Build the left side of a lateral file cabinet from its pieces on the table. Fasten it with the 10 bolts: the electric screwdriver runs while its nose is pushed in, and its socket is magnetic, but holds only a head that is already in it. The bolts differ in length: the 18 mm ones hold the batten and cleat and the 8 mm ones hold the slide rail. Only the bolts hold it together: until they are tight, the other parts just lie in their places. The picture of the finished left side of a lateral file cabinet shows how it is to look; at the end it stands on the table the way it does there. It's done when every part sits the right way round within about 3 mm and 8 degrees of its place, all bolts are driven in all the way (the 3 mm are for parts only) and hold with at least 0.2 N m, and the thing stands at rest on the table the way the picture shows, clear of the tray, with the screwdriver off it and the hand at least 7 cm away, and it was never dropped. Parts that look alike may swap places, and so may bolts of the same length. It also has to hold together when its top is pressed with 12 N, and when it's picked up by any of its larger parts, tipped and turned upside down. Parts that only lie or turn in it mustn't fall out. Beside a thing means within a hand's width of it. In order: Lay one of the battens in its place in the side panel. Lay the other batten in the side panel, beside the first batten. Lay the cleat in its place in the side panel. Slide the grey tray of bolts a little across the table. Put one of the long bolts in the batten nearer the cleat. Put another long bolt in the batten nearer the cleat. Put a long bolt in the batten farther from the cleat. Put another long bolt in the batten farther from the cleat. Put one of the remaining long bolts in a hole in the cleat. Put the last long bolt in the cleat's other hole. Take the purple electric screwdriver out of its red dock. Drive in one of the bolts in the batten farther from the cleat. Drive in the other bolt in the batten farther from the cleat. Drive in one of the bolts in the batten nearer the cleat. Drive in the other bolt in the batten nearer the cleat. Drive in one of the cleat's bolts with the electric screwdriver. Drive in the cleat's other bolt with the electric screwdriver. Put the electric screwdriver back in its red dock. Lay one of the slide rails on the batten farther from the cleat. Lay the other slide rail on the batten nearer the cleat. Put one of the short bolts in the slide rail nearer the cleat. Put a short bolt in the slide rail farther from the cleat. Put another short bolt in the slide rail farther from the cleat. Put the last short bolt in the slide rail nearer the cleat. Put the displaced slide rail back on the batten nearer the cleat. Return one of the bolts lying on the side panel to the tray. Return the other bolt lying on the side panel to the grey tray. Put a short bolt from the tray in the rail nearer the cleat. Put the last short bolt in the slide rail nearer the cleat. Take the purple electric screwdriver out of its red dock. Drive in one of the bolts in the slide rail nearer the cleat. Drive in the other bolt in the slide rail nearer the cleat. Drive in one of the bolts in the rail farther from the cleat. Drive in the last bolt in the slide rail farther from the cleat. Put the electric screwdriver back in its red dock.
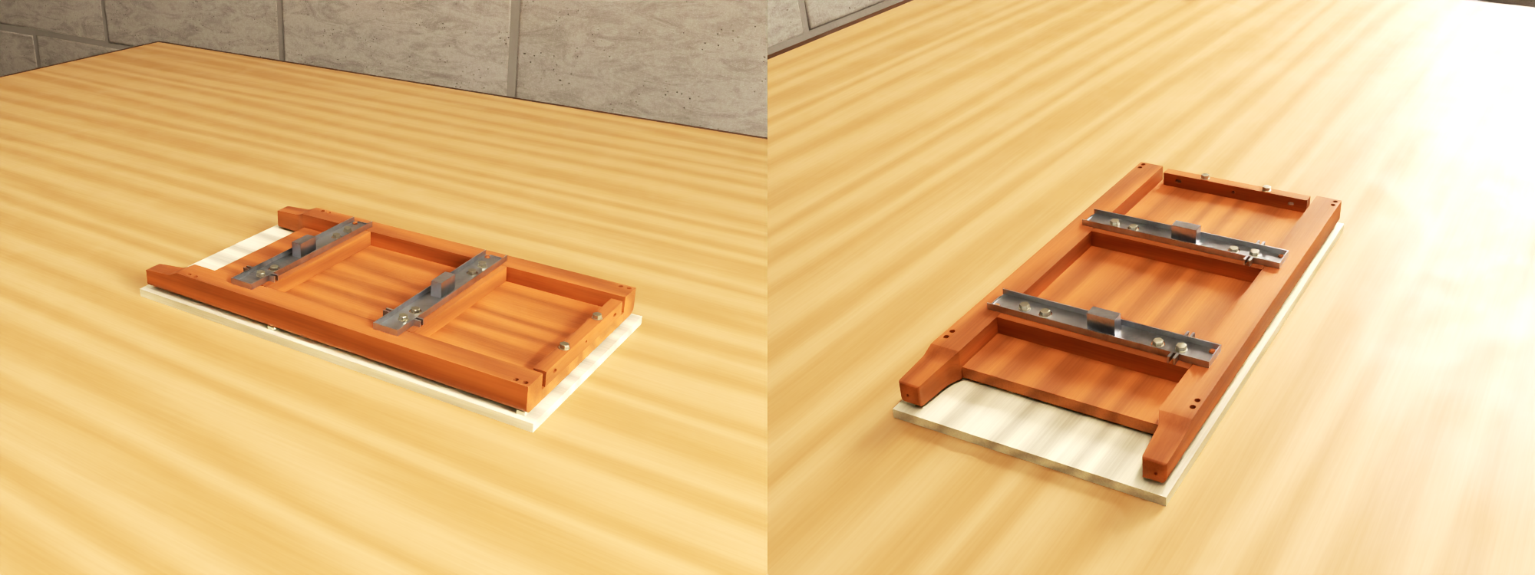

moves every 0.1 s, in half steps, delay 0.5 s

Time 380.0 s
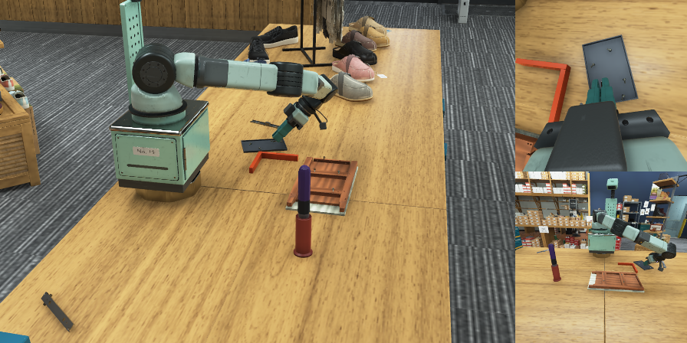C524 R510708777437578500501501600006e515631705

R557492456477548461500e490426504
R558492454473548461500
R557494456471546465500
R557494458467546469500
R559494458463548471500
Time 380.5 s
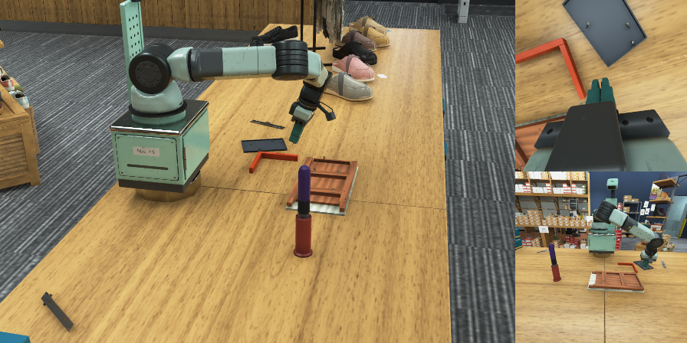C524 R525705764478597511544500590006e514609689

R559496458461546473500
R557498460461544477500e500522570
R551500464463542481500
R543504470468534487500
R527510481478522493500
